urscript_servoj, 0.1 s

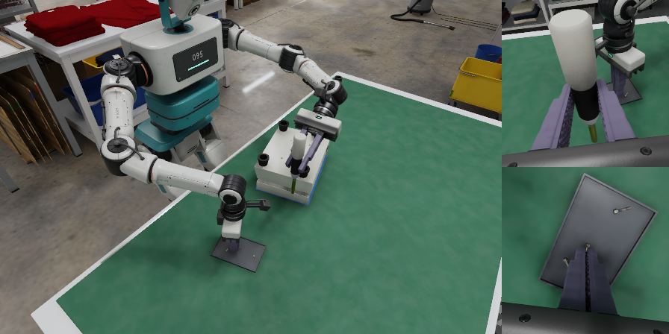R joints 74 41 -84 68 -99 82 -5, 557 -311 15, -2 -1 -100, 54 -84 -1, 2. L joints 82 10 -75 49 -51 57 -64, 626 -114 251, 7 -89 -46, -100 -8 0, 29. Torso joints 322. Base. Camera 916 -694 840, -45 58 -68, 79 61 0
servoj([1.2984, 0.7095, -1.4701, 1.1849, -1.7317, 1.4398, -0.0904]) # right
rq_move(252) # right
servoj([1.4341, 0.1805, -1.3129, 0.8482, -0.8988, 0.9973, -1.1108]) # left
rq_move(197) # left
set_torso([0.322])
set_base([0.000, 0.000, 0.0000])

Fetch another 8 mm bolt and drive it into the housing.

servoj([1.3111, 0.7211, -1.4617, 1.2100, -1.7271, 1.4489, -0.0836]) # right
rq_move(255) # right
servoj([1.4345, 0.1834, -1.3125, 0.8533, -0.8982, 0.9957, -1.1093]) # left
rq_move(255) # left
set_base([0.000, 0.000, 0.0001])
